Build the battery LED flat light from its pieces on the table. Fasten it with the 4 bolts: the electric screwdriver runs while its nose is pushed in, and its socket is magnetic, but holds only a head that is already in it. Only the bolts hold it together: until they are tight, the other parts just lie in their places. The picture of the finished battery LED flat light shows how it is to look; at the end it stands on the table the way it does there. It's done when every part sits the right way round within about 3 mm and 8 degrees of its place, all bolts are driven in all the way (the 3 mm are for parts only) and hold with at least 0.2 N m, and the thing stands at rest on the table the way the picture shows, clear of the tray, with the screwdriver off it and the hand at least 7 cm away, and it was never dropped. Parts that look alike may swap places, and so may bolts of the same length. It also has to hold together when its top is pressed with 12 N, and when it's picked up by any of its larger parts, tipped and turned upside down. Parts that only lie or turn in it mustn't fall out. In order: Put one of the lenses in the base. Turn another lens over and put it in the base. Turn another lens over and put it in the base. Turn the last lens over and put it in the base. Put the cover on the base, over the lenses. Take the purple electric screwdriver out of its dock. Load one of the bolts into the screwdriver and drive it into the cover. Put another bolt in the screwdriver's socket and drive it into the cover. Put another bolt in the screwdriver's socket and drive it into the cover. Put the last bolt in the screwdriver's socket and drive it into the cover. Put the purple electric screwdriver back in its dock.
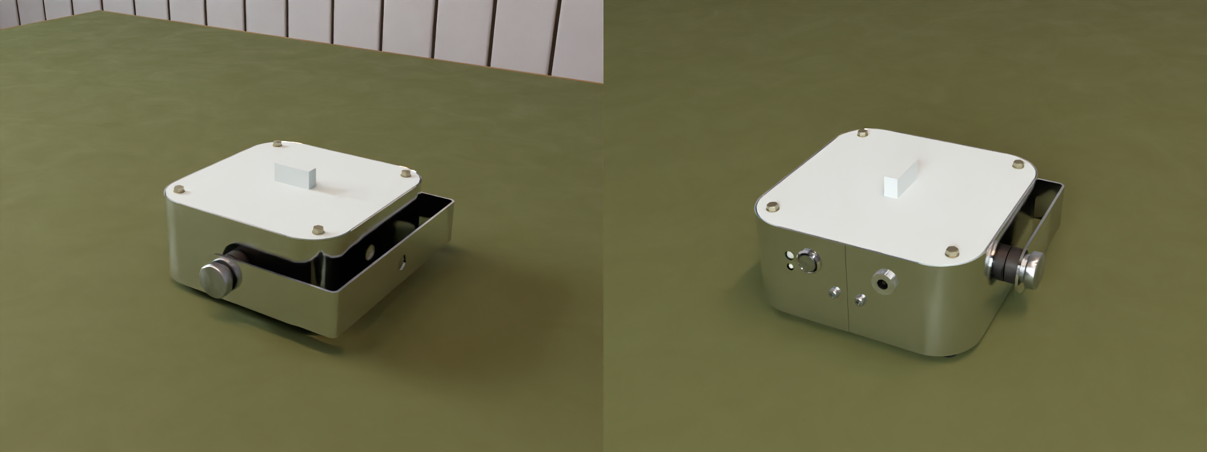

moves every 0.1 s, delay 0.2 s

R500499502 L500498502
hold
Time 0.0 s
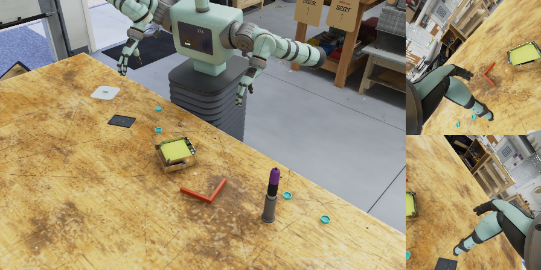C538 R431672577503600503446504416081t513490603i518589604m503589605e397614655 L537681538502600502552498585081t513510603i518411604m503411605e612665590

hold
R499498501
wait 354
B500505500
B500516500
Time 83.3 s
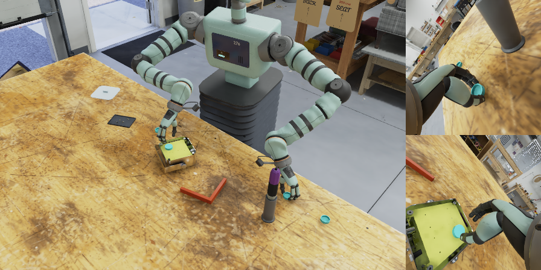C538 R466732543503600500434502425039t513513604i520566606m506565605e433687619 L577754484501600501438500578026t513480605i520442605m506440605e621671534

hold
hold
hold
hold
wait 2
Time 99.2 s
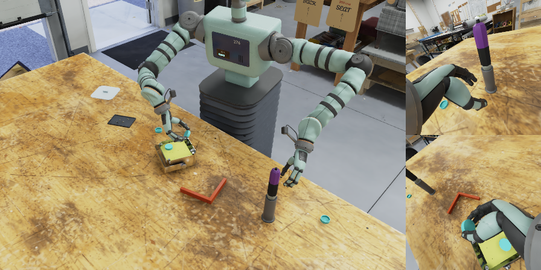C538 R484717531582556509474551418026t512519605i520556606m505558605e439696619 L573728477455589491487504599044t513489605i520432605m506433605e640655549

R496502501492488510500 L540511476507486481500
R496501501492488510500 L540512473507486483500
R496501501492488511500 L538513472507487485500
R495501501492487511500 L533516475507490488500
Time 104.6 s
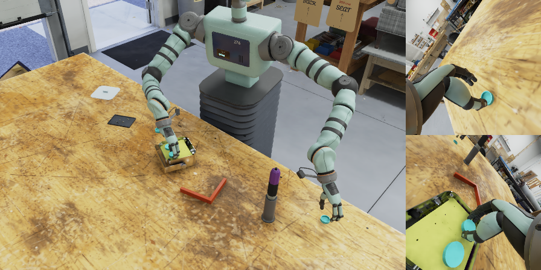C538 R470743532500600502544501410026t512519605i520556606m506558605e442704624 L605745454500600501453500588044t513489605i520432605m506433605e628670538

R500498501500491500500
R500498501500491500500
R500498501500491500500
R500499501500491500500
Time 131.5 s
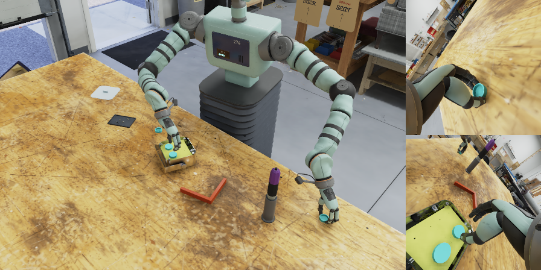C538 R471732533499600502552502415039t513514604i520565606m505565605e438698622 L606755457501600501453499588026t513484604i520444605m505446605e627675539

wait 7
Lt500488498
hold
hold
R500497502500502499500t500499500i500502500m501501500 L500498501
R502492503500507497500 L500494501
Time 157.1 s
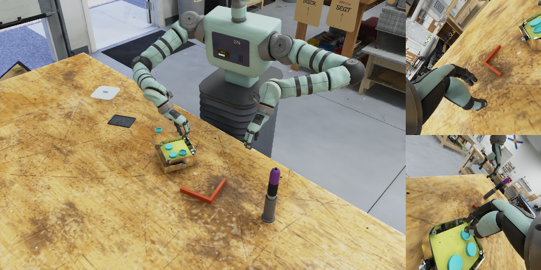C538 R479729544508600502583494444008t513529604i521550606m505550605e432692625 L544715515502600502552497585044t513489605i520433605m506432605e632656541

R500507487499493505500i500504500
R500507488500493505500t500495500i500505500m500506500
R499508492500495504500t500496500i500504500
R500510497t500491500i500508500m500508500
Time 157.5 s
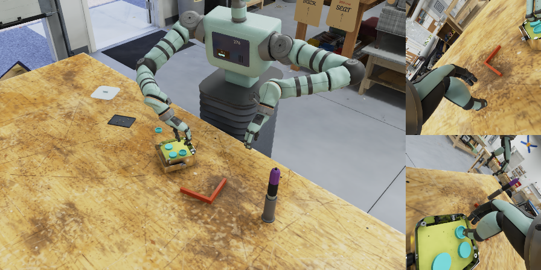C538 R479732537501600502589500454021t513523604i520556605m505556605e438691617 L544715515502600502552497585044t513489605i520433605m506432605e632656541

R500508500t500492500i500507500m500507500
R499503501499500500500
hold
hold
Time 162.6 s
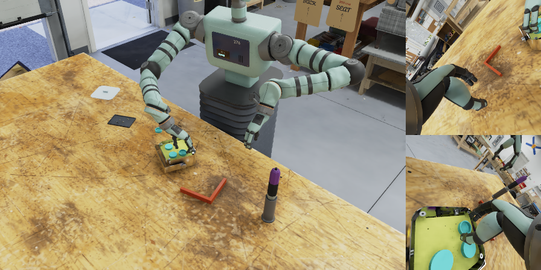C538 R479740535501600503590501457040t512513604i520565605m505566605e443693614 L544715515502600502552497585044t513489605i520433605m506432605e632656541

R500503502
R501500502
R501499501
hold
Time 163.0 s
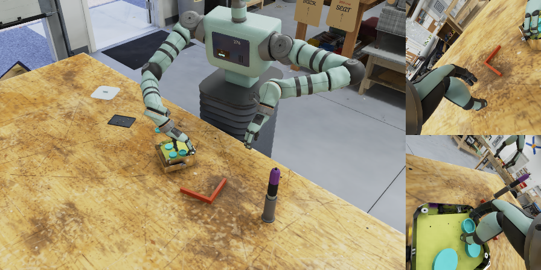C538 R479743536501600504590501457040t512513604i520565605m505566605e444694614 L544715515502600502552497585044t513489605i520433605m506432605e632656541

hold
Rt500502500i500498500m500498500
Rt500506500i500495500m500495500
hold
Rt500505500i500495500m500495500
Rt500504500i500495500m500495500
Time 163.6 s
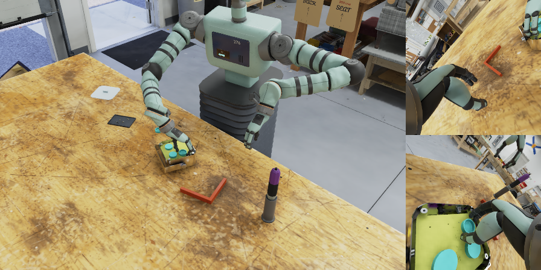C538 R479743535501600504590501457036t512515604i520563605m505564605e444694614 L544715515502600502552497585044t513489605i520433605m506432605e632656541

Rt500499500i500495500m500495500
Rt500501500i500499500m500499500
Rt501507499i500499499m500499499
Rt501513498i500498499m500498499
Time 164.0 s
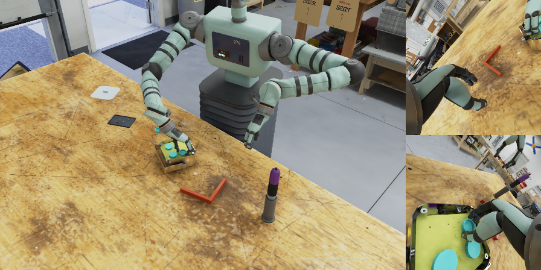C538 R479743535501600504590501457028t512518605i520558606m505559606e444694614 L544715515502600502552497585044t513489605i520433605m506432605e632656541

Rt501512497i499496499m500496498
Rt501511497i499494499m500494498
Rm500493498
hold
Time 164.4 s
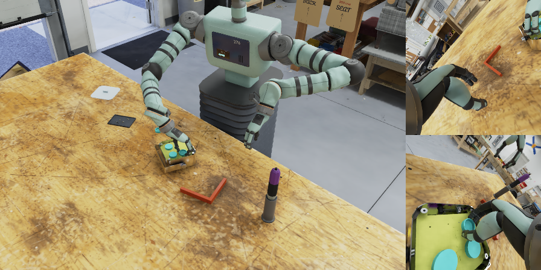C538 R479743535501600504590501457027t513520604i520559605m505560605e444694614 L544715515502600502552497585044t513489605i520433605m506432605e632656541

hold
Rm500494499
hold
hold
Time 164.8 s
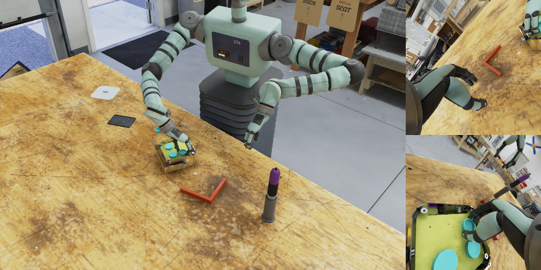C538 R479743535501600504590501457026t513520604i520558605m506559605e444694614 L544715515502600502552497585044t513489605i520433605m506432605e632656541

hold
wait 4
R500495502 L496498503502499501500
R500490502m499494498 L491496504506496503500
R499482502 L484495504512493506500
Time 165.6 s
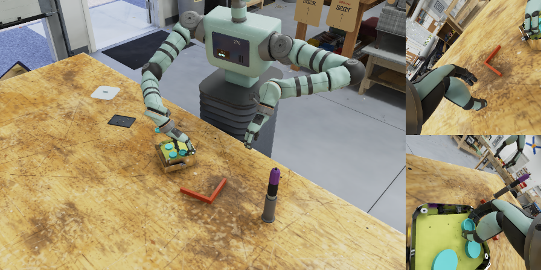C538 R479743535501600504590501457026t513520604i520558605m506559606e444694614 L544715515502600502552497585044t513489605i520433605m506432605e632656541

R499475503500501499500 L477494505517490509500
R499474503500502496500 L475494507521488511500
R498476504500504492500t500511498 L476494507522488512500
R496481505500507488500 L478494506522488512500
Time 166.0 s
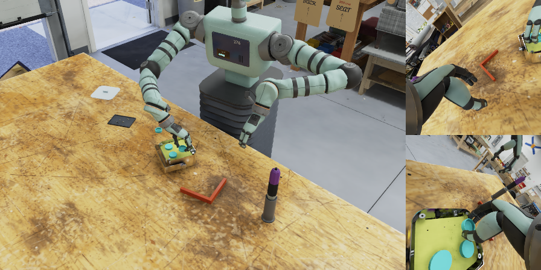C538 R479736536501600504590500456026t513520604i520558605m505559606e442692614 L537714517493598519544486589044t513489605i520433605m506432605e628659538

R496486507500508485500 L480495506522487511500
R495489508500509484500 L480496507522487511500
R494490507500509484500 L480497507521488512500
R495490507500509484500 L480497506521488512500
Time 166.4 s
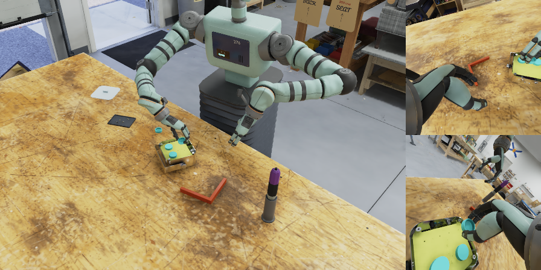C538 R478728537518598502584486448026t513520604i520558605m505559605e438693619 L527712520471583547531461587044t513489605i520433605m506432605e623662535

R496491506500509483500 L480497505522487511500
R496492506500509483500 L480497506522487511500
R495493506500509484500 L479498507522487512500
R496493506500509484500 L478497508522487512500
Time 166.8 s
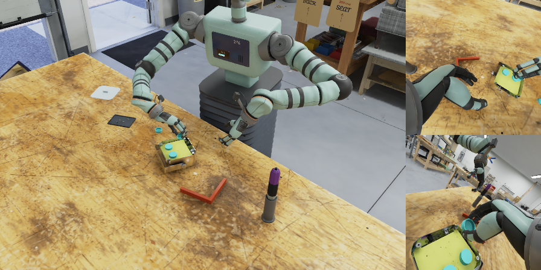C538 R478724540541591498570466437026t512520604i520558605m505559605e435699627 L517710522449557564524438575044t513489605i520433605m506432605e620668533

R496493506500509484500 L476496509522487512500
R496493506500509484500 L474496510521488511500
R496493506500509483500 L471496511520489510500
R497493506500509483500 L472496513515491508500
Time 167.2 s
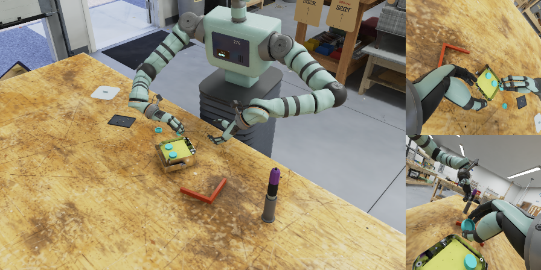C538 R477721541561579490551452429026t512520604i520558605m505559605e435705634 L507708525429524566523419554044t513489605i520433605m506432605e617675533

R497493506500509484500 L474497514509494505500
R498493506500509484500 L477498514505497503500
R498493505500509484500 L480498513
R498493505500509484500m501494498 L485499511
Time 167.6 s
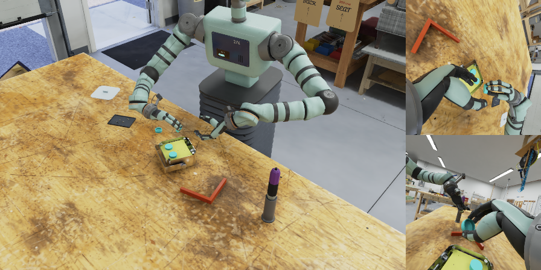C538 R476718543576561481527442423026t512520604i520558605m505559605e438713641 L494707530419501559527411538044t513489605i520433605m506432605e610682532

R498493506500509484500 L491499508
R499493507500509484500 L496499505
R499493506500509484500e513514514
R498492506499509484500
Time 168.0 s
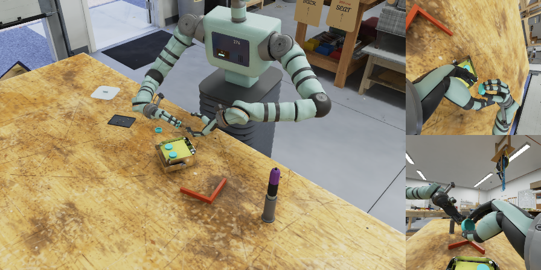C538 R475714544586542469502438421026t512520604i520558605m506559605e442720648 L488707535419498558527411536044t513489605i520433605m506432605e605684530

R498491506499509484500
R498491507500509483500
R497490507500508484500
R502491504500507487500
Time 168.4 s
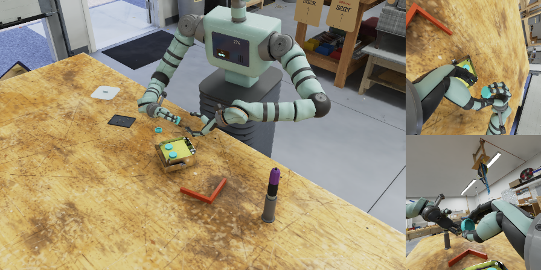C538 R474710546588520457476440423026t512520604i520558605m506559605e449726655 L487707535419499558527411536044t513489605i520433605m506432605e604684530

R508493499500505490500
R511495495500503494500
R511497494
R507498496
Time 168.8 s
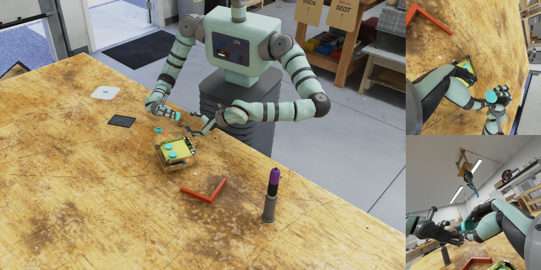C538 R475706547585503448457447427026t512520604i520558605m506559605e456731658 L487707535419499558527411536044t513489605i520433605m506432605e604684530

R503499499
hold
hold
hold
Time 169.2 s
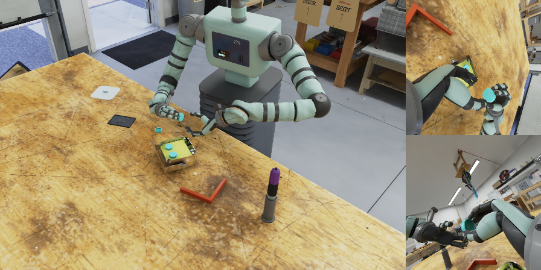C538 R478706544585501447455448427026t512520604i520558605m506559605e458731656 L487707535419499558527411536044t513489605i520433605m506432605e604684530

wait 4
L500498502
Rt501511498 L497498503499499500500
L494498505499498500500
R500498501 L490498508500498499500
L488498510500497499500
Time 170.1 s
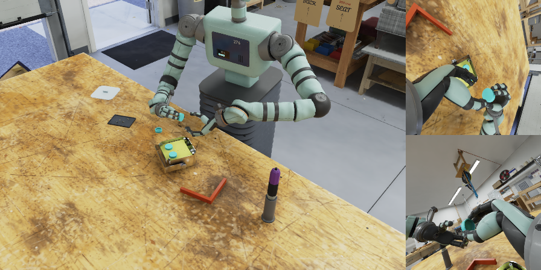C538 R478706544585501447455448427026t512520604i520558605m506559605e458731657 L487707535418499558527411537044t513489605i520433605m506432605e604684530

L488497509
L490497508499499500500
L493498506
L494499505
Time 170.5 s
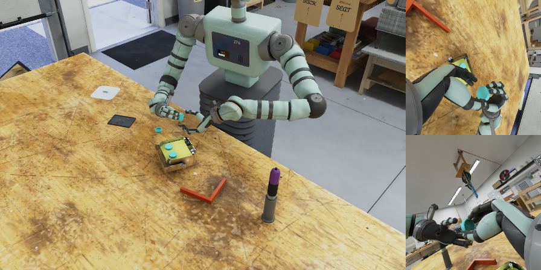C538 R478706544585501447455448427026t512520605i520558605m506559605e458731656 L482707538416500555525411538044t513489605i520433605m506432605e600684529

L496499504
L498499503
hold
hold
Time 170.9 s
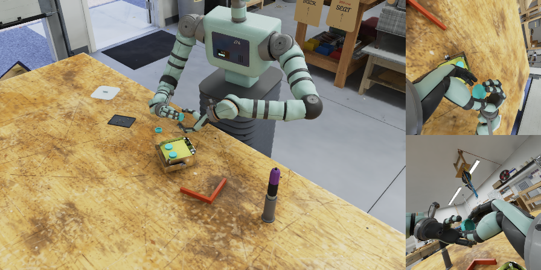C538 R478706544585501447455448427026t512520605i520558605m506559605e458731656 L479707540416500555525411539044t513489605i520433605m506432605e597685529

Lt500496500i500503500m500504500
Lt500495500i500505500m500505500
Lt500495500i500505500m500505500
Lt500495500i500505500m500505500
Lt500496500i500505500m500505500
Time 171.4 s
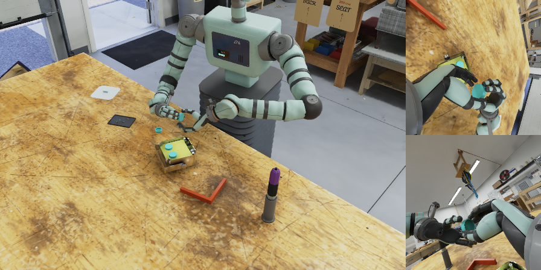C538 R478706544585501447455448427026t512520605i520558605m506559605e458731656 L479707541416500555525411539039t513487605i520435605m505435605e597685529

Rt502511497 Lt500496500i500505500m500505500
Lt500501500i500505500m500505500
Li500506500m500505500
Rt501511498 Lt500497499i500501499m500501499
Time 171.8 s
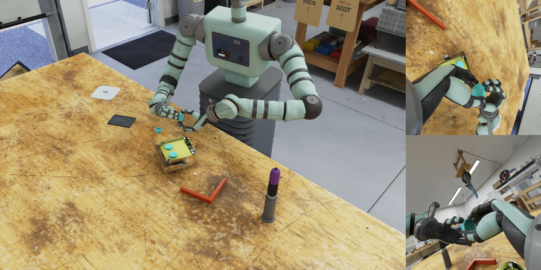C538 R478706544585501447455448427026t513520605i520558605m506559605e458731656 L479707541416500555525411539029t513483605i520441605m505441605e597685529

Rm499494498 Lt500491498i500501499m500501499
Lt501486498i499502499m500502499
Lt501487497i499505499m500504498
Lt501488498m500505498
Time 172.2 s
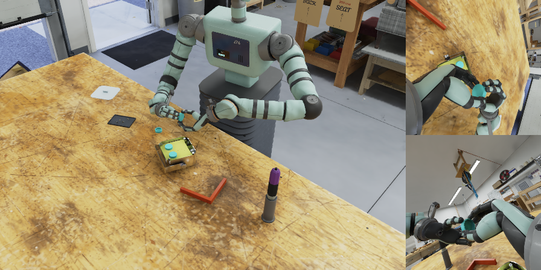C538 R478706544585501447455448427026t513520604i520558605m506559605e458731656 L479707540416500555525411539028t513483604i520443605m505443605e597685529

hold
Lt500489498
hold
hold
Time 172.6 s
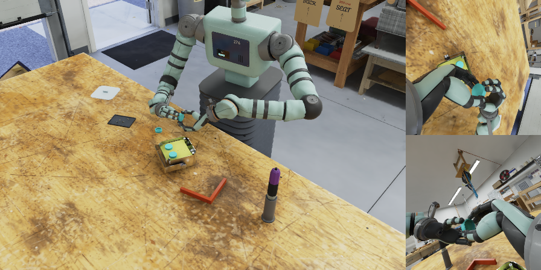C538 R478706544585501447455448427026t513520604i520558605m505558605e458731656 L479707541416500555525411539026t513482604i520443605m506443605e597685529

Rt500511497
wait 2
Rt501511498
hold
Lt501489498
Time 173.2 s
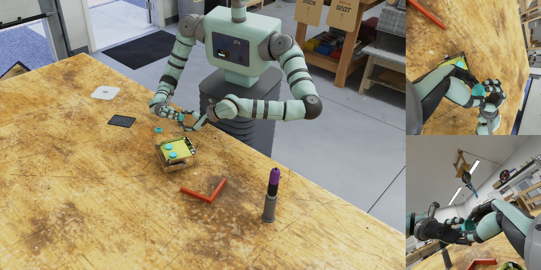C538 R478706544585501447455448427026t512520604i520558605m505559605e458731656 L479707540416500555525411539026t513482604i520443605m506443605e597685529

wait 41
Rt501509498i499497499m500495498
Rt500503500i500499500m500498500
Rt500499500i500501500m500501500
Rt500499500i500501500m500501500
Rt500498500i500502500m500502500
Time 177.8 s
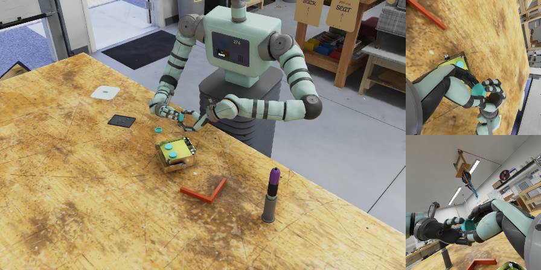C538 R478706544585501447455448427027t512519605i520558605m505559606e458731656 L479707541416500555525411539026t513482604i520443605m506443605e597685529

Rt500498500i500503500m500503500
Rt500495500i500506500m500506500
Rt501494500i500507500m500507500
hold
Lm499505499
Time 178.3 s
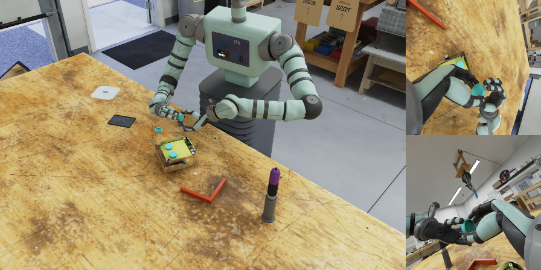C538 R478706544585501447455448427036t512515605i520563605m505564606e458731656 L479707540416500555525411539026t513481604i520443605m506443605e597685529

hold
hold
hold
R499498502 Li499506499
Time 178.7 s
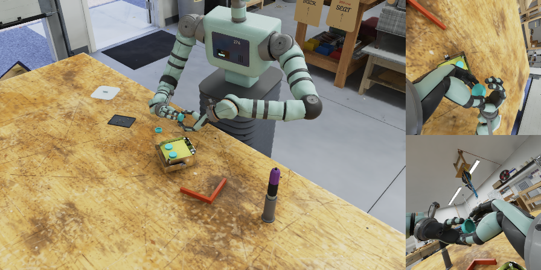C538 R478706544585501447455448427044t513511605i520567605m505568606e458731656 L479707540416500555525411539026t513481604i520443605m505443605e597685529

R496498504
R492499507
R488500510
R487500511 L500499502499501500500
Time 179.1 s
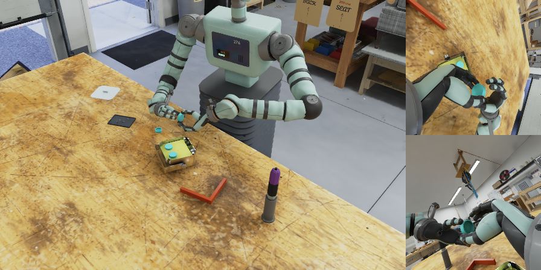C538 R477705545585501447455448427044t513511605i520567605m505568606e457731657 L479707540416500555525411539026t513481604i520443606m505443605e597685529

R487499510 L500500502497503500500
R491498508 L500501501494506501500
R494499506500500501500 L499503501491508503500
R495503507501500504500 L499503501489511503500
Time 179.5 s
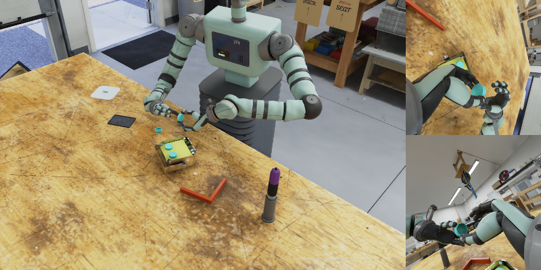C538 R471706549585501447455448427044t513511605i520567605m505568606e456731661 L479707541418502557527413541026t513481604i520443606m505443605e597685529

R494506511504499508500e480491511 L499503502487512503500
R491511518508498514500 L499503502486512504500
R488514523510498520500 L499503502487513504500
R488514523511498522500 L499503502487513503500
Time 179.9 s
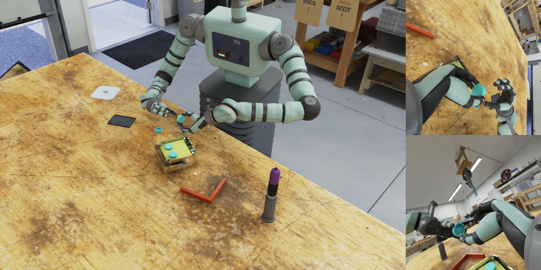C538 R469709553585511448460448424044t513511605i520567605m505568606e451729665 L479709541428509569538422550026t513481604i520443606m505443605e595686529

R490513520512498523500 L499503502487513503500
R491512519512497523500 L499503501487513503500
R491513520512497523500e460446509 L499502501487512504500
R492513521512497523500 L499502501486512504500
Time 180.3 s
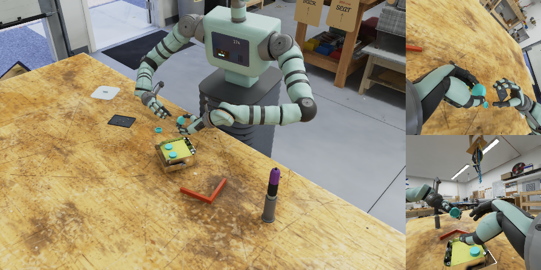C538 R464717563576547455479452415044t513511605i520567605m505568606e433715675 L478711542443520579553435555026t513481604i520443606m505443605e593688530

R492512522512497523500 L499502502486513503500
R492511521512498523500 L499501502487513503500
R492512519512498523500 L499501502487512504500
R493513518513498523500 L498502503487512504500
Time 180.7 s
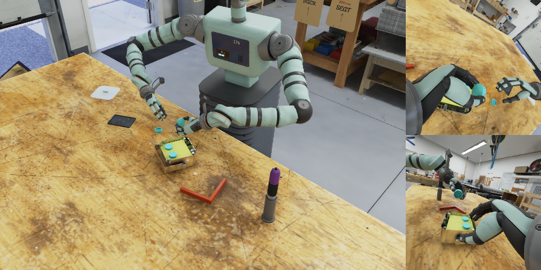C538 R459725573556577469497465406044t513511605i520567605m505568606e418691679 L477713543457534584567450555026t513481604i520443606m505443605e589690530

R494514519513498523500 L498502503487513503500t500489498
R493516521512498523500 L499502503487513503500m501505498
R492518523512498522500 L499502502487512504500
R492521521510498519500 L499501502487512504500
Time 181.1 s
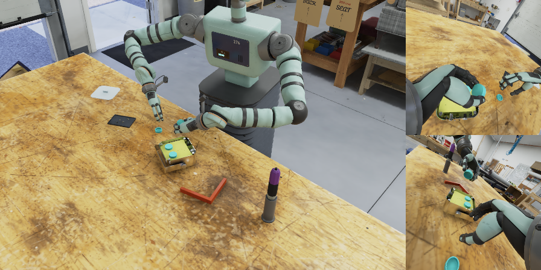C538 R454733582526596487508485402044t513511605i520567605m505568606e416684680 L477715545471548583580464549026t513481604i520443606m505443605e585691530

R493524517508498515500 L499501503487513503500
R497522510505499508500 L500501503486513503500
R500517503502500503500 L500501503486513503500t501489498
R501509500 L500501503487512503500
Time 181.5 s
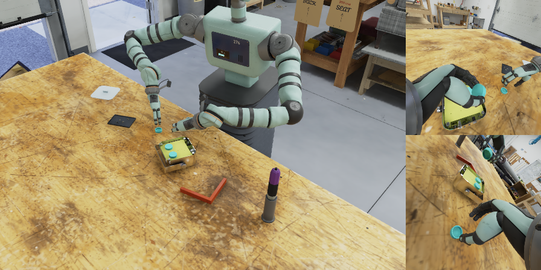C538 R449744591502600501513501401044t513511605i520567605m505568606e416684680 L477716545484563576590478538026t512482605i520443606m506443605e581692531

L499501503487512504500
L499501503487513504500
L500501503487513503500
L500502503487513503500t502489498
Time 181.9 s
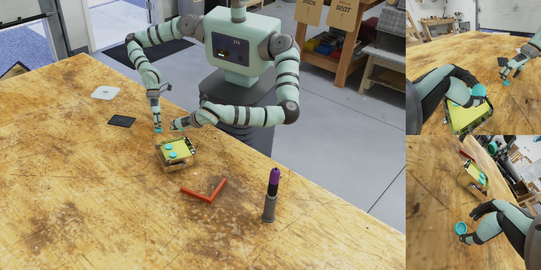C538 R449747591501600502512502401044t513511605i520567605m505568606e417687680 L476718547493576564597490523026t512482605i520443606m506443605e578692531

L500502504487512503500
L500502504487512504500
L500502504487513504500
L499502504487513503500
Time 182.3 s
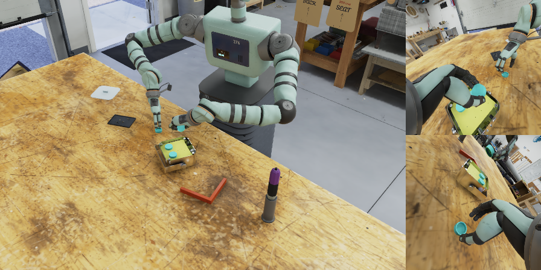C538 R449747591501600502512502401044t513511605i520567605m505568606e417687680 L476720548499587549600498505026t513482605i520443606m506443605e575691531

L499503504487513503500
L500503504487513504500
L501504504487512504500
L502505504487512503500t500489498
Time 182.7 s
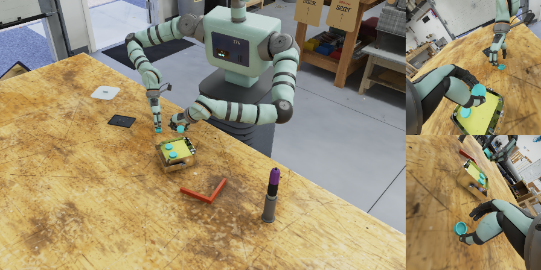C538 R449747591501600502512502401044t513511605i520567605m505568606e417687680 L476722549502595530599503485026t513482605i520443606m506443605e572691531

L502505504487512503500
L500506503488511503500
L500509503490510503500
L500514502493507502500t501489498
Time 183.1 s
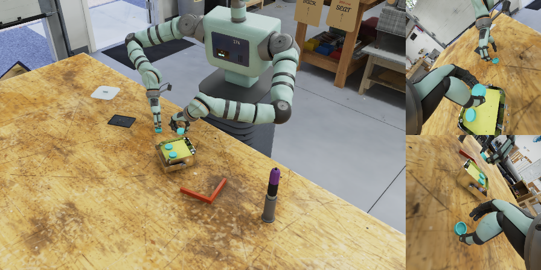C538 R449747591501600502512502401044t513511605i520567605m505568606e417687680 L476725550500599511594503466026t512482605i520443606m506443605e571692532

L501517501496504501500m499504499
L502518500
L502517500
L502512500
